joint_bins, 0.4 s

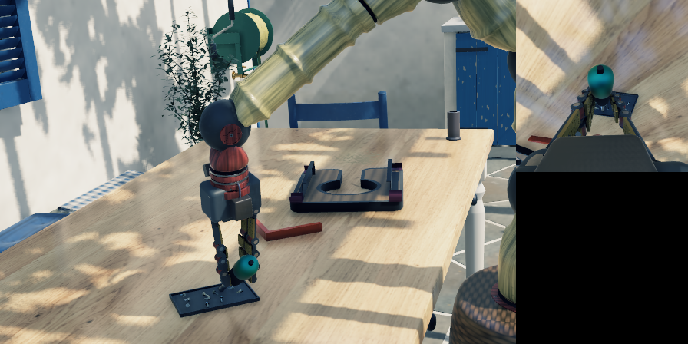R joints -27 2 34 90 -15 54 -103, 536 189 78, 10 -18 -98, 67 74 -7, 30. Torso joints 13. Base. Camera 21 1320 591, 36 -89 -26, -93 -36 -8

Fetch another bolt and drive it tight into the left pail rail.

125 148 120 112 122 159 106 0 128 128 128 128
